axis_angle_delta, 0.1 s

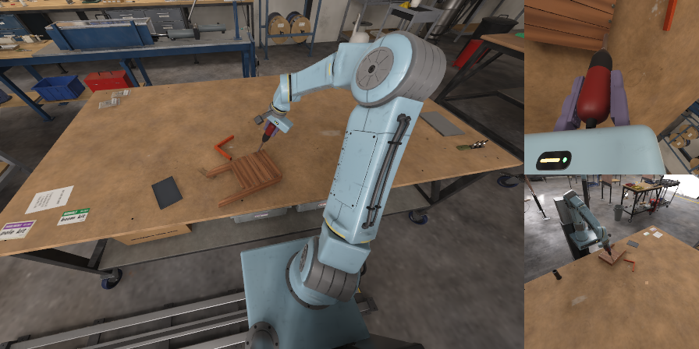R 586 35 221, 21 33 -92, 66 65 38, 30. Base. Camera 13 170 676, 60 -12 -79, -20 -98 0

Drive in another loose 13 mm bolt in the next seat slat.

position: -0.1 -0.3 1.1; rotation: 0.81 -0.58 0.07 0.8; gripper: 0.0
base: 0.0 0.0 0.0
